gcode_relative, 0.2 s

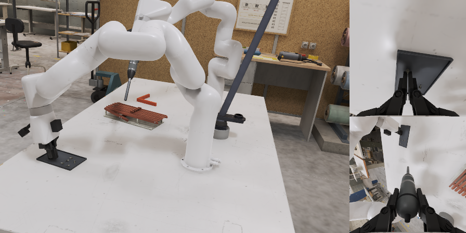R 396 128 354, -6 65 -76, 7 -76 -65, 35. L 566 503 34, -22 0 -97, 0 -100 0, 2. Camera -16 1429 593, 15 -93 -35, -97 -20 10

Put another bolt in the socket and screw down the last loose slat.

T1 G91 G1 X0.0 Y0.0 Z0.0 A0.0 B0.0 C0.0 S20.0
T2 G91 G1 X0.4 Y0.2 Z5.1 A0.0 B0.0 C0.0 S0.0
